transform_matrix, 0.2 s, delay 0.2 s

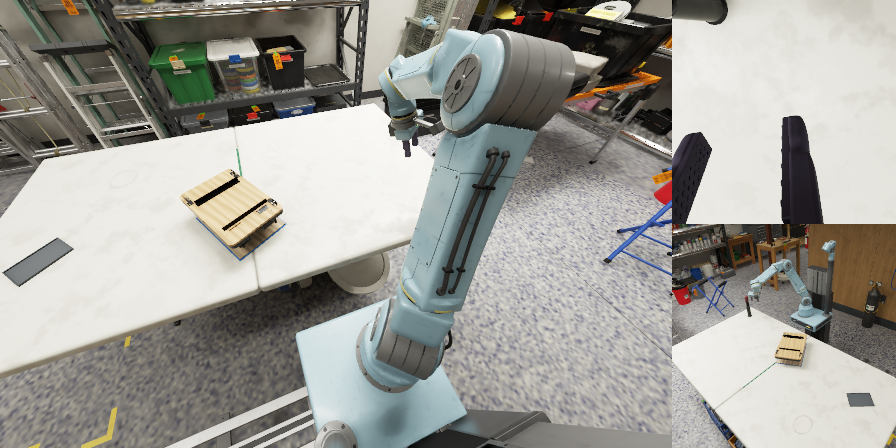R 482 -237 248, -17 -29 -94, -62 77 -13, 46. Base. Camera 11 159 632, 59 -21 -78, -34 -94 0
matrix: -0.768 -0.619 -0.167 0.482 -0.560 0.775 -0.294 -0.237 0.311 -0.132 -0.941 0.248; gripper: 0.046
base: 0.000 0.000 0.000

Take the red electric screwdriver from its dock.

matrix: -0.600 -0.774 -0.202 0.469 -0.691 0.628 -0.358 -0.333 0.404 -0.075 -0.912 0.268
